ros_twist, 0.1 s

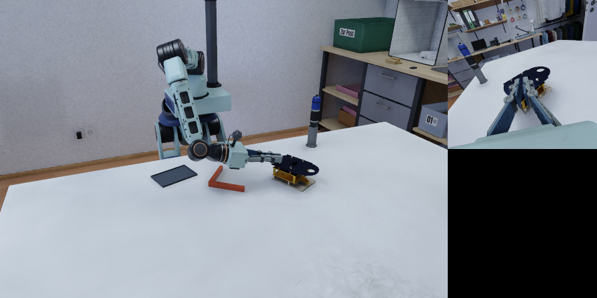R 601 132 97, 15 97 -20, 99 -15 1, 6. Base. Camera 1581 -430 663, -85 32 -43, 35 93 -1

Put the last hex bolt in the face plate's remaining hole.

twist: {linear: {x: 0.003, y: 0.009, z: -0.005}, angular: {x: 0.00, y: 0.00, z: 0.00}}
gripper: {position: 0.000}
cmd_vel: {linear: {x: 0.000, y: 0.000}, angular: {z: 0.00}}
